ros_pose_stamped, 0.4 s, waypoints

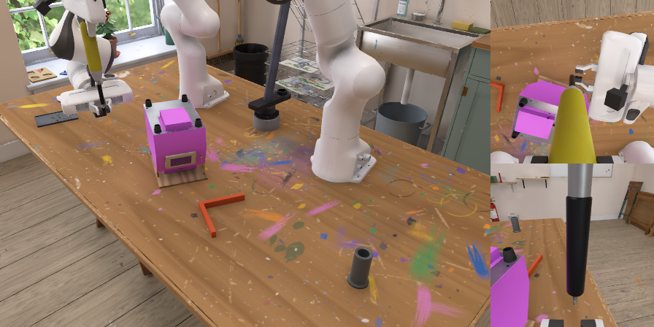R 576 -92 221, 21 97 -15, 98 -21 0, 12. L 584 -74 450, -2 0 -100, -10 -100 0, 34. Camera 1031 974 735, -58 -61 -54, -73 69 0
right_pose: {position: {x: 0.5756, y: -0.0920, z: 0.2205}, orientation: {x: -0.590, y: -0.477, z: -0.508, w: 0.407}}
right_gripper: {position: 0.0116}
left_pose: {position: {x: 0.5837, y: -0.0743, z: 0.4503}, orientation: {x: -0.999, y: 0.048, z: 0.008, w: 0.000}}
left_gripper: {position: 0.0336}

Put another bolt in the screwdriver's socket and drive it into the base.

right_pose: {position: {x: 0.5665, y: -0.1469, z: 0.2020}, orientation: {x: -0.603, y: -0.506, z: -0.488, w: 0.377}}
left_pose: {position: {x: 0.5729, y: -0.0582, z: 0.4546}, orientation: {x: -0.959, y: 0.283, z: 0.007, w: 0.002}}
left_gripper: {position: 0.0000}
